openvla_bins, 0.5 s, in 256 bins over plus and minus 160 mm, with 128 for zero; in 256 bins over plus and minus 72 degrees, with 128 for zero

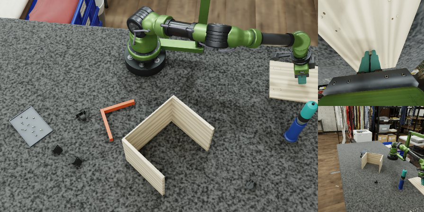R 557 -103 1330, 36 54 76, 18 -84 52, 7. Camera 1108, -1 -53 -85

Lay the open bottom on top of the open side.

117 115 85 127 125 127 0
